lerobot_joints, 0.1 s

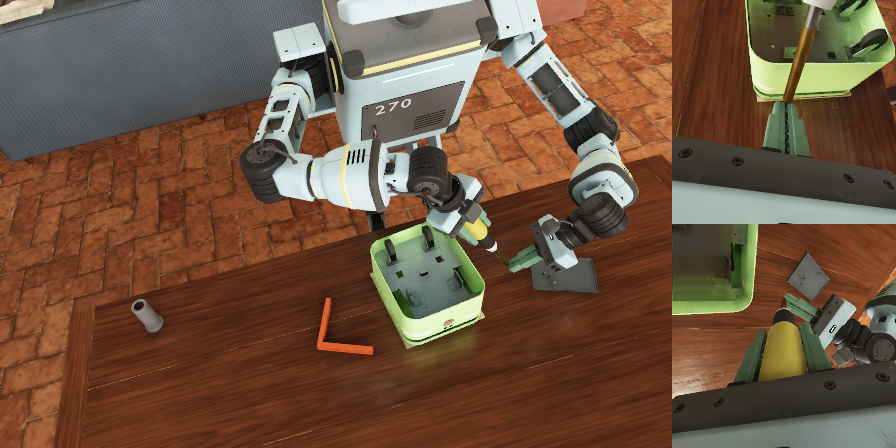R joints 115 27 -85 95 99 -67 37, 525 -6 1046, 9 48 -87, -52 77 37, 36. L joints 72 27 -44 79 93 -83 115, 542 86 904, -13 -73 -67, -98 17 0, 2. Torso joints 440. Base. Camera 1095 -323 1862, -64 5 -77, 23 97 -13
{"right_j1.pos": 115.4, "right_j2.pos": 27.1, "right_j3.pos": -84.8, "right_j4.pos": 94.5, "right_j5.pos": 99.2, "right_j6.pos": -67.4, "right_j7.pos": 36.8, "right_grip.pos": 32, "left_j1.pos": 72.3, "left_j2.pos": 26.6, "left_j3.pos": -44.1, "left_j4.pos": 79.3, "left_j5.pos": 92.5, "left_j6.pos": -82.8, "left_j7.pos": 115.3, "left_grip.pos": 2, "t1.pos": 440.1, "forward.pos": 0.0, "left.pos": 0.0, "turn_left.pos": 0.0}

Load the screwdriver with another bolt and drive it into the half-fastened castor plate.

{"right_j1.pos": 115.3, "right_j2.pos": 27.1, "right_j3.pos": -84.9, "right_j4.pos": 94.7, "right_j5.pos": 98.9, "right_j6.pos": -67.0, "right_j7.pos": 37.0, "right_grip.pos": 23, "left_j1.pos": 72.5, "left_j2.pos": 26.5, "left_j3.pos": -43.9, "left_j4.pos": 79.6, "left_j5.pos": 92.9, "left_j6.pos": -82.9, "left_j7.pos": 115.6, "left_grip.pos": 0, "t1.pos": 440.2, "forward.pos": 0.0, "left.pos": -0.2, "turn_left.pos": 0.0}
